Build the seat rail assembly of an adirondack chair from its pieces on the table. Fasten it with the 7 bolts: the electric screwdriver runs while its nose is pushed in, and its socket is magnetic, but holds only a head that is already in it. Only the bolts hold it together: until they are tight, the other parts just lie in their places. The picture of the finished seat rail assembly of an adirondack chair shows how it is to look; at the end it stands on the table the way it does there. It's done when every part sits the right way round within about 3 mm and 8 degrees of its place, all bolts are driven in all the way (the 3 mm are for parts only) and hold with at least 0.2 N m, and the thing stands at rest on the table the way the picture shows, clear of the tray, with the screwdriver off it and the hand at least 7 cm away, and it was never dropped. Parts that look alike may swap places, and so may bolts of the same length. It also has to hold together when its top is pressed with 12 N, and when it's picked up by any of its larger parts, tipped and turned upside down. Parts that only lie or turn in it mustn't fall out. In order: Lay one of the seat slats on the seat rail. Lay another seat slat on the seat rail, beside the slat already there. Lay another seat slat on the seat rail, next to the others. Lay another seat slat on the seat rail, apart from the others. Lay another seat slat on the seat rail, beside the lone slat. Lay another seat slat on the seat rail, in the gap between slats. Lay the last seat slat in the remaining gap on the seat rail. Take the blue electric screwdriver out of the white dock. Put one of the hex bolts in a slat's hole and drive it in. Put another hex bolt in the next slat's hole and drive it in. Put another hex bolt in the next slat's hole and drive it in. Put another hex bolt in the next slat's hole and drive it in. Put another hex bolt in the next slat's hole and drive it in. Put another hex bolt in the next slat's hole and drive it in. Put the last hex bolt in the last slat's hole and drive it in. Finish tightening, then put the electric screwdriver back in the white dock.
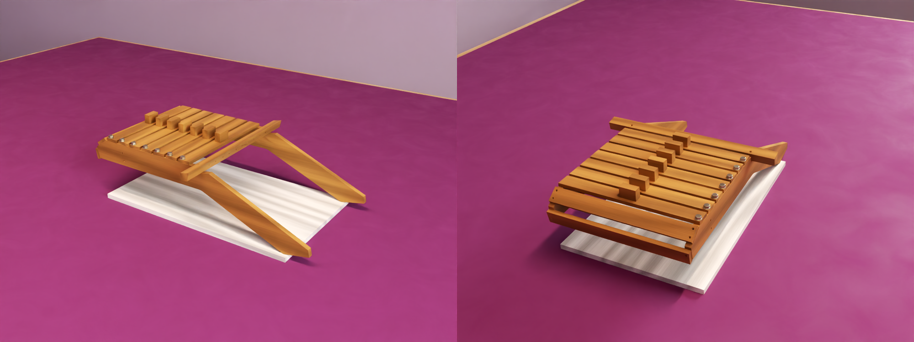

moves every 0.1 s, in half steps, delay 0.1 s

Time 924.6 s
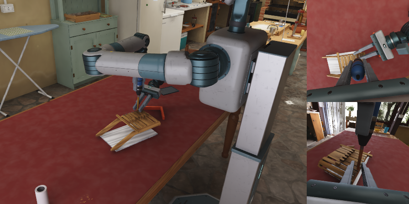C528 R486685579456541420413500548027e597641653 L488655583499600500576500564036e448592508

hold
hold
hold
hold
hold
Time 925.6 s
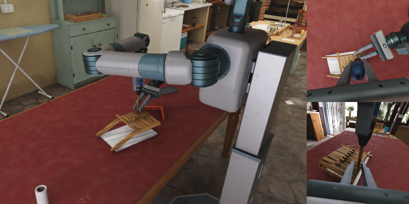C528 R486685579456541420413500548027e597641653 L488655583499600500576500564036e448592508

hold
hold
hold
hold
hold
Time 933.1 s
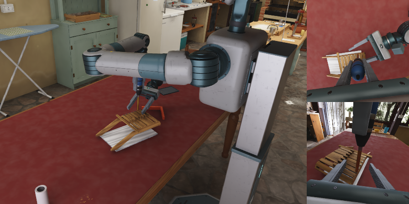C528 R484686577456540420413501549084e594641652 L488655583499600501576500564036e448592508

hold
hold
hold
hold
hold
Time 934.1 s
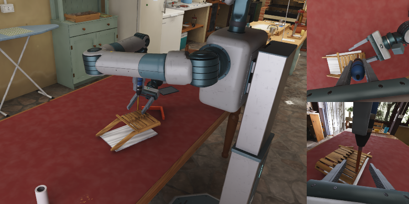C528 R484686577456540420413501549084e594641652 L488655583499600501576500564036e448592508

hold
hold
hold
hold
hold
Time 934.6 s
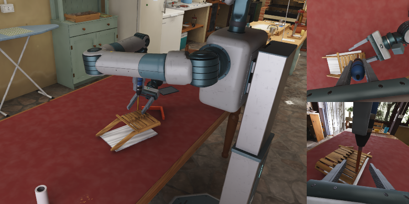C528 R484686577456540420413501549084e594641652 L488655583499600501576500564036e448592508

hold
hold
hold
hold
hold
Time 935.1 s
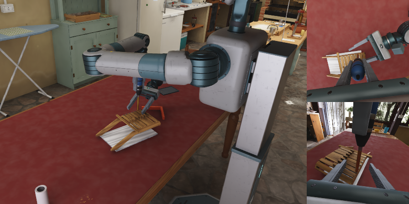C528 R484686577456540420413501549084e594641652 L488655583499600501576500564036e448592508

hold
hold
hold
hold
hold
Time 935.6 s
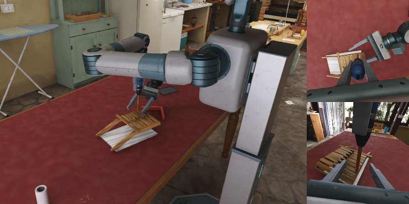C528 R484686577456540420413501549084e594641652 L488655583499600501576500564036e448592508

hold
hold
hold
hold
hold
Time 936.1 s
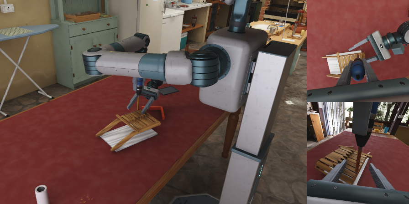C528 R484686577456540420413501549084e594641652 L488655583499600501576500564036e448592508

hold
hold
hold
hold
hold
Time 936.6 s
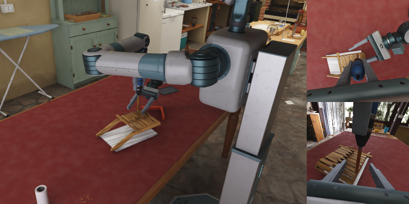C528 R484686577456540420413501549084e594641652 L488655583499600501576500564036e448592508

hold
hold
hold
hold
hold
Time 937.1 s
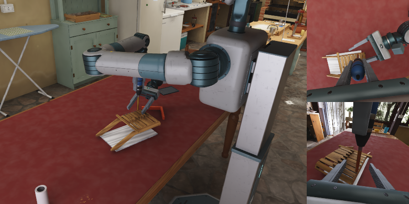C528 R484686577456540420413501549084e594641652 L488655583499600501576500564036e448592508

hold
R503504499
hold
R504504500
hold
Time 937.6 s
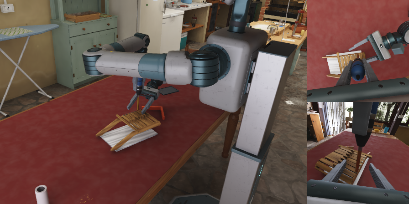C528 R484686577456540420413501549084e594641652 L488655583499600501576500564036e448592508

R504502500
hold
hold
R503502499
hold
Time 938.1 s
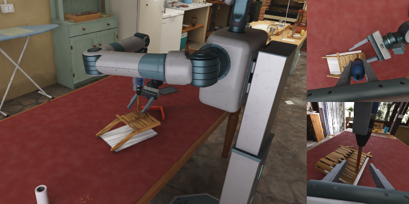C528 R485686577456541420413501549084e595641653 L488655583499600501576500564036e448592508

hold
hold
hold
hold
hold
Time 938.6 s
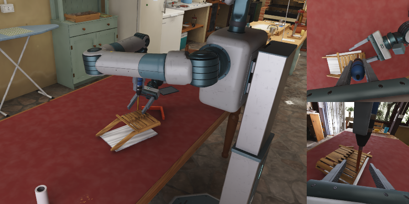C528 R485686577456541420413501549084e595641653 L488655583499600501576500564036e448592508

hold
hold
hold
hold
hold
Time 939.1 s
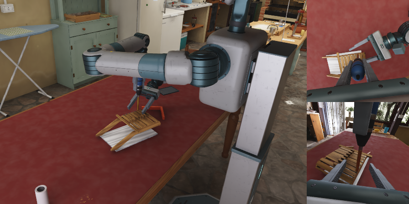C528 R485686577456541420413501549084e595641653 L488655583499600501576500564036e448592508

hold
hold
hold
hold
hold
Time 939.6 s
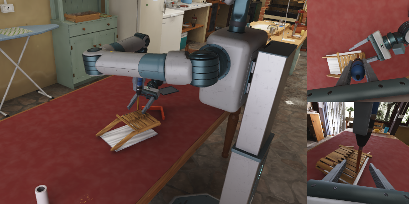C528 R485686577456541420413501549084e595641653 L488655583499600501576500564036e448592508

hold
hold
hold
hold
hold
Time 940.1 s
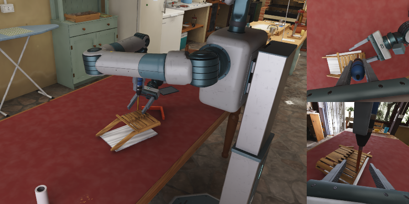C528 R485686577456541420413501549084e595641653 L488655583499600501576500564036e448592508

hold
hold
hold
hold
hold
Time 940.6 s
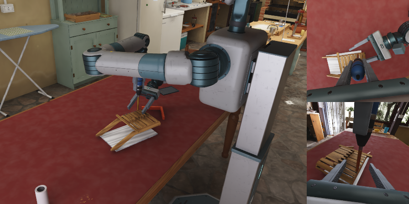C528 R485686577456541420413501549084e595641653 L488655583499600501576500564036e448592508

hold
hold
hold
hold
hold
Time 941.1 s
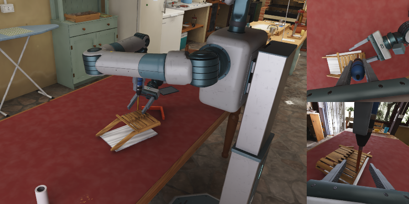C528 R485686577456541420413501549084e595641653 L488655583499600501576500564036e448592508

hold
hold
hold
hold
hold
